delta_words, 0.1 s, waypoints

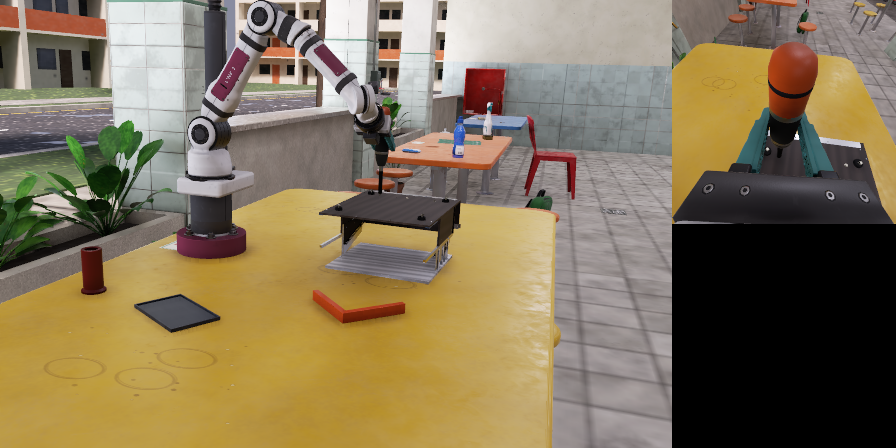R 125 171 1566, 29 50 82, 94 0 -33, 34. Camera 1193, 1 23 97, 100 -3 0

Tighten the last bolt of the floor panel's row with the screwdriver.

R down 1 tipaway 0 close 33
